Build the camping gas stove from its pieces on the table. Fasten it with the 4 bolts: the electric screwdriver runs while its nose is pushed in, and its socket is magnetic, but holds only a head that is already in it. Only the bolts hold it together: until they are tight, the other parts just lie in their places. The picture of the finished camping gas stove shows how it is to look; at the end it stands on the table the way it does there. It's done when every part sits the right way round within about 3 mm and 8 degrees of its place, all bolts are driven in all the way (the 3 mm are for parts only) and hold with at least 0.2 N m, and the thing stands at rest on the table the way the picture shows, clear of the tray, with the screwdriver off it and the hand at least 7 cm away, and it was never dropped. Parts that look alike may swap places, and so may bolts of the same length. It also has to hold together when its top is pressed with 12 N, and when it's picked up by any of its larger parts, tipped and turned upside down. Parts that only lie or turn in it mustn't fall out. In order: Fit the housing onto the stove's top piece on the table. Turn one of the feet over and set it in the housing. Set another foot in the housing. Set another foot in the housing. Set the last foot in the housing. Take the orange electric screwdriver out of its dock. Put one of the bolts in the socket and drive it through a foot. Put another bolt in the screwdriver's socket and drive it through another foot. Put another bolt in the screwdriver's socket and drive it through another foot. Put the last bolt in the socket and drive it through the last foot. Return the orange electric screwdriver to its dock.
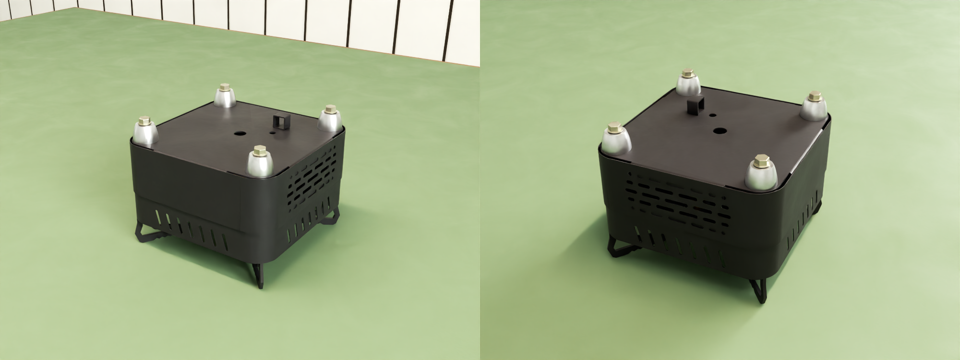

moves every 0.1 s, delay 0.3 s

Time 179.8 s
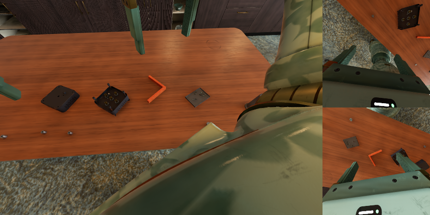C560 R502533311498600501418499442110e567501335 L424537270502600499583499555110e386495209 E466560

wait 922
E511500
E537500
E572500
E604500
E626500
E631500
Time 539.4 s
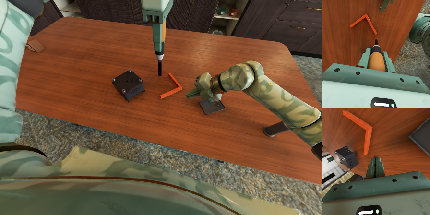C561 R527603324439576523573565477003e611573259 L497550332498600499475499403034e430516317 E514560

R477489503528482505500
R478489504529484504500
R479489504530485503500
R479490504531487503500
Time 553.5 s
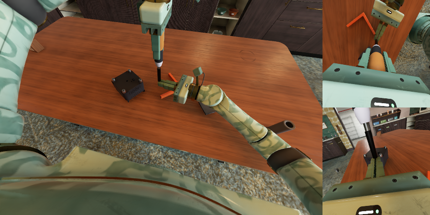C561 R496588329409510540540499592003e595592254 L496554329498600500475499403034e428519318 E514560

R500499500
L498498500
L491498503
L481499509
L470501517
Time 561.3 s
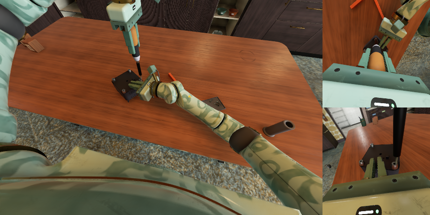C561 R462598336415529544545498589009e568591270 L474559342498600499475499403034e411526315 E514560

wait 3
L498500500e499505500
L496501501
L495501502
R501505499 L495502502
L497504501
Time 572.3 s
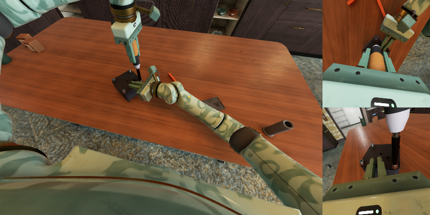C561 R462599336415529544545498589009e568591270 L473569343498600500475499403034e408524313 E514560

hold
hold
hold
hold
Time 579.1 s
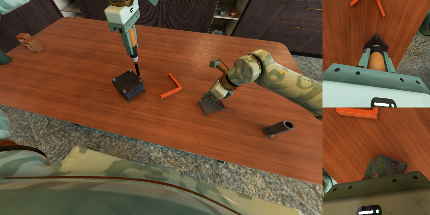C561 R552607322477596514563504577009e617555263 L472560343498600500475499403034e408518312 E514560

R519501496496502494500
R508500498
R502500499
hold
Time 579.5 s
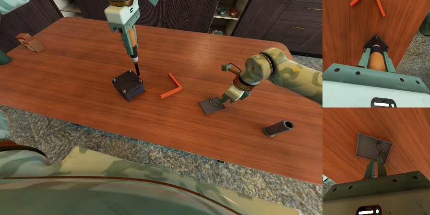C561 R571609319496600505568499574009e620549260 L472560343498600500475499403034e408518312 E514560

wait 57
R499501500
R496506503
R492513506500499500500
R489518508
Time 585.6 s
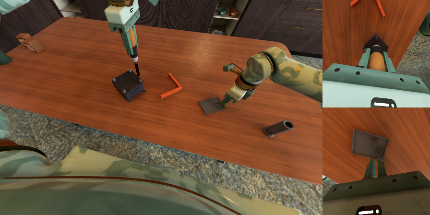C561 R573610318498600503568499573009e620548260 L472560343498600500475499403034e408518312 E514560

R490519507
R494515503
R499509500
R502503501
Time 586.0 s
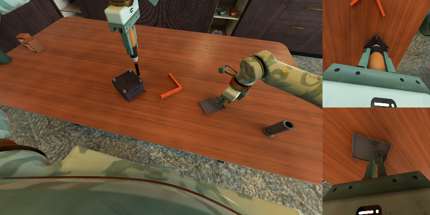C561 R569616321498600503568499574009e617552264 L472560343498600500475499403034e408518312 E514560

R502501502
R501501501
R500503500
R500504499
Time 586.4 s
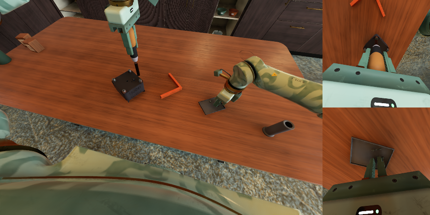C561 R569619322498600503568499573009e616553264 L472560343498600500475499403034e408518312 E514560

R500503499
R500501499
R500500499
R500500499500500500491
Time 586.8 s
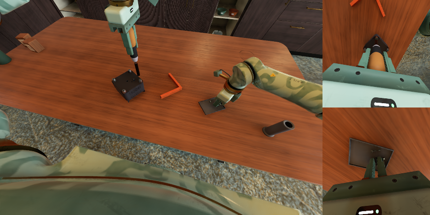C561 R569621322498600503568499574009e616554264 L472560343498600500475499403034e408518312 E514560

hold
hold
hold
hold
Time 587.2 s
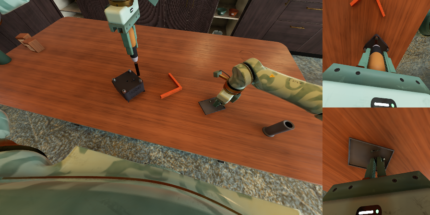C561 R569621322498600503568499574003e616554264 L472560343498600500475499403034e408518312 E514560

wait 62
R500497500 L502498498
R499489500501501500500 L507496495
R495481500501505502500 L514493492
R487478501502514507500 L523490486
R479480502502522513500 L530489482
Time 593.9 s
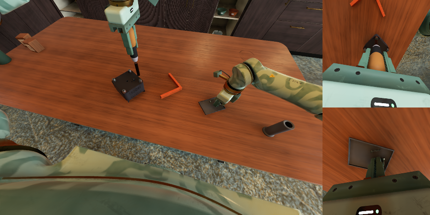C561 R569620322498600503568499573003e616553264 L473560343498600500475499403034e409518312 E514560

R473485502502527516500 L536488480
R470489502501530518500 L538486480500500500500
R469491502499530519500 L536485481
R469491503497530520500 L531487483
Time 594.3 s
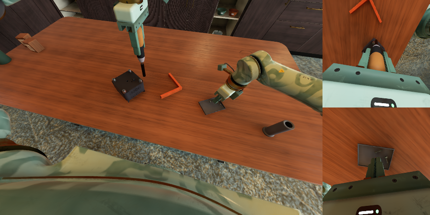C561 R563612323487599507583507556003e617555262 L483557337497600500475499403034e418513314 E514560

R470491503496529520500 L522491488
R470491502494528521500 L513494492500500500500
R470491503493527522500 L506496496
R471490503491527522500
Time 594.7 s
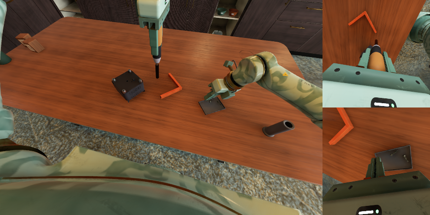C561 R550608324466593515593532515003e616564259 L497552330497600500475499403034e429507314 E514560

R471490502490525522500
R470489502489524523500 L499499499
R470490502487523524500
R471490503486522524500
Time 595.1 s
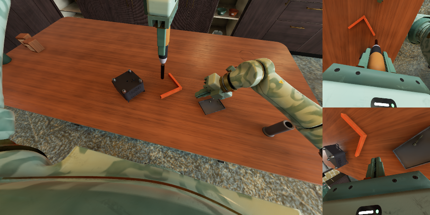C561 R538604325446581522577559475003e612574256 L500551329497600500475499403034e431506314 E514560

R471489502485520525500
R471488502484519525500
R471489503483518525500
R471489503482516526500
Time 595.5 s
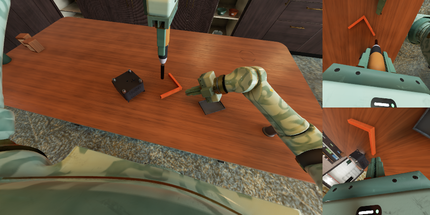C561 R525600326429564528541571442003e605586253 L500551329497600500475499403034e430506314 E514560

R471489503481514526500
R472489503480513526500
R472489502480511527500
R473489501480509527500
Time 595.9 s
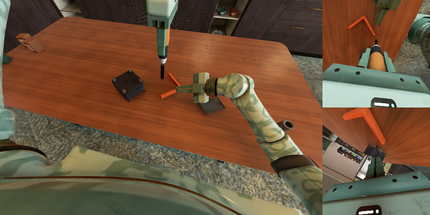C561 R514596327418546533503562421003e596594250 L500551329497600500475499403034e430506314 E514560

R474489501480507525500
R477490501482505522500
R484492501487504517500
R490495500491502511500
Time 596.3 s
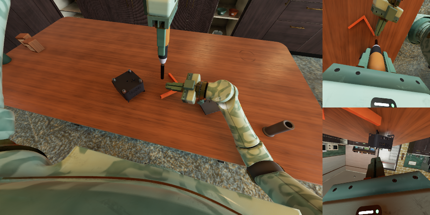C561 R503592328410523536471530409003e581603246 L500551329497600500475499403034e430506314 E514560

hold
hold
hold
hold
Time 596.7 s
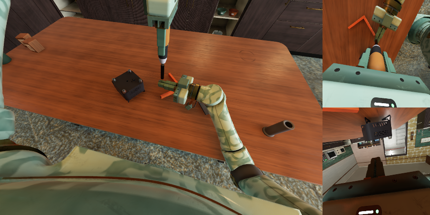C561 R496589329408508538462502408003e570607244 L500551329497600500475499403034e431506314 E514560

hold
hold
hold
hold
R499499499500500501500
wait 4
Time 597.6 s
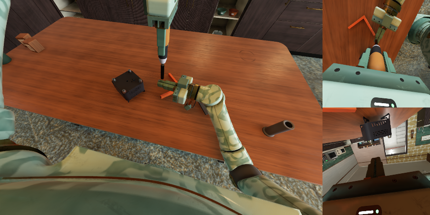C561 R495588329408507538462501408003e570608243 L500551329497600500475499403034e430506314 E514560

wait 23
L498499499
L492501500
L487503500
L490505499
L497505498
L500505498
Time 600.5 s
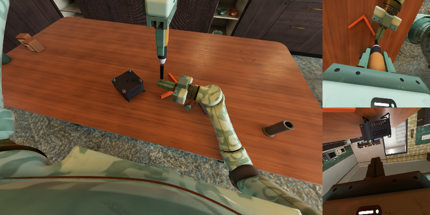C561 R495588329408507538462501408003e570608243 L498551329497600500475499403034e429507314 E514560

L500504499
L499505500
L500506499
hold
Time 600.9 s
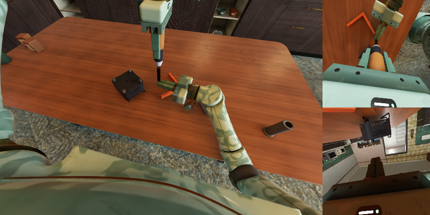C561 R495589329408507538462501408003e570608243 L496554329497600500475499403034e427508314 E514560

L500502499
L500498499
L500496499
L500497499
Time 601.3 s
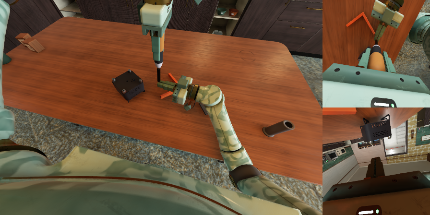C561 R495589329408508538462501408003e570608243 L496555329497600500475499403034e426509315 E514560

hold
hold
hold
hold
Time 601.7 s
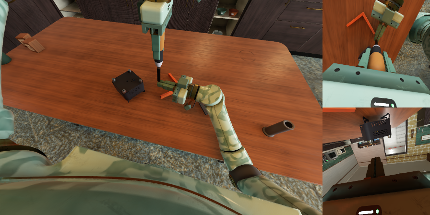C561 R495588329408507538462501408003e570608243 L496554329497600500475499403034e427509315 E514560

hold
hold
L499498500
L499497500
hold
L500498499
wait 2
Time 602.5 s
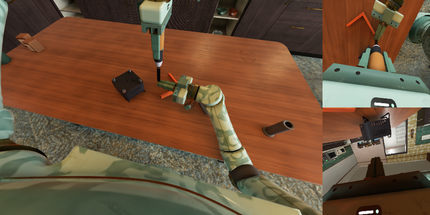C561 R495588329408507538462501408003e570608243 L496554329497600499475499403034e426509314 E514560

hold
hold
hold
L500498499
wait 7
L500498500
hold
L500497499
hold
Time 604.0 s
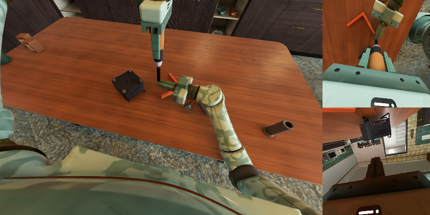C561 R495588329408507538462501408003e570608243 L496554329497600500475499403034e427508314 E514560

hold
hold
hold
hold
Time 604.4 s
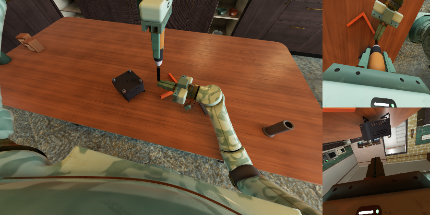C561 R495588329408507538462501408003e570608243 L496553329497600500475499403034e427508314 E514560

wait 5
L501496500
L503493499
L507492499
L510494499
L509496499
hold
hold
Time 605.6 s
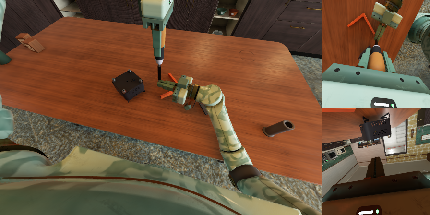C561 R495588329408507538462501408003e570608243 L498551329497600500475499403034e429506314 E514560

hold
hold
hold
hold
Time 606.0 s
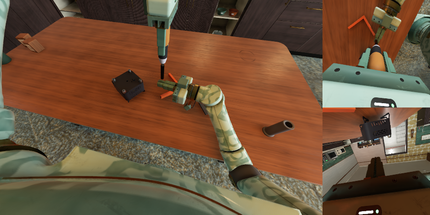C561 R495588329408507538462501408003e570608243 L500551329497600500475499403034e430506314 E514560

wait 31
L495501499
L489504500
L489505500
L494505499
L500505498
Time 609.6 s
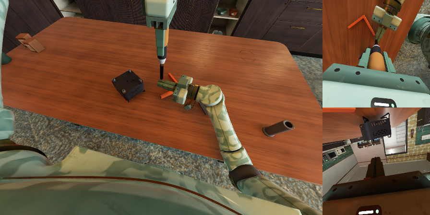C561 R495588329408507538462501408003e570608243 L498552329497600500475499403034e428507314 E514560

L501505499
L500505500
L500505500
L500504499
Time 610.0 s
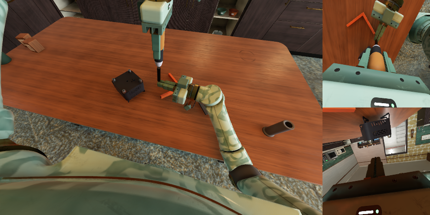C561 R495589329408507538462501408003e570608243 L497554329497600500475499403034e427508315 E514560

L500503499
L500500499
L500496499
L500496499
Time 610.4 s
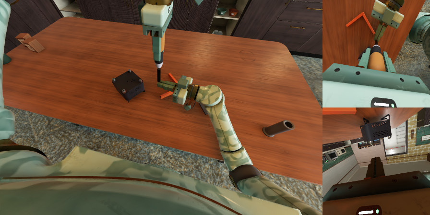C561 R495589329408508538462501408003e570608243 L497556329497600500475499403034e427509315 E514560

hold
hold
hold
hold
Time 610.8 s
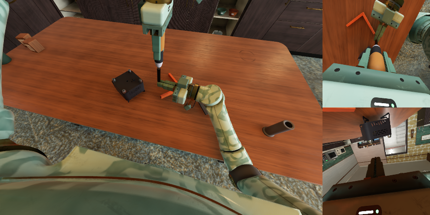C561 R495588329408507538462501408003e570608243 L496555329497600500475499403034e427509315 E514560

hold
hold
L500498500
L500497500
hold
L500497499501500500500
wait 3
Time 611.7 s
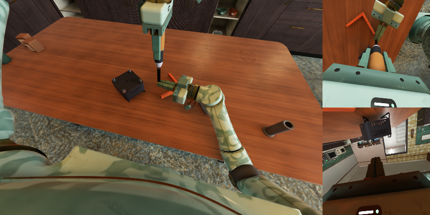C561 R495588329408507538462501408003e570608243 L496555329497600499475499403034e427509315 E514560

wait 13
R500501499500500499515
hold
hold
hold
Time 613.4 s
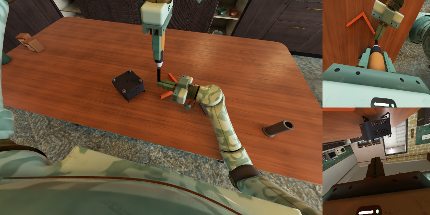C561 R495588329408507538462501408003e570608243 L496554329497600500475499403034e427508315 E514560

L497499500
L491500503
L480500507
L467500510
